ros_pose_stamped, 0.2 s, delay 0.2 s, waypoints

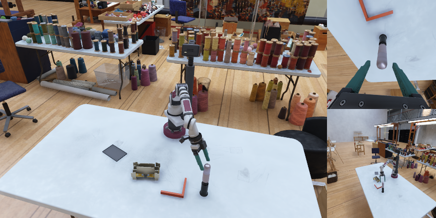R 149 551 232, -20 36 -91, -87 -50 0, 66. Camera 774 1251 1174, -40 -73 -55, -88 48 0
pose: {position: {x: 0.1486, y: 0.5513, z: 0.2320}, orientation: {x: -0.846, y: 0.489, z: 0.182, w: 0.107}}
gripper: {position: 0.0660}

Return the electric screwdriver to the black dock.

pose: {position: {x: 0.1541, y: 0.5412, z: 0.2596}, orientation: {x: -0.847, y: 0.490, z: 0.179, w: 0.104}}
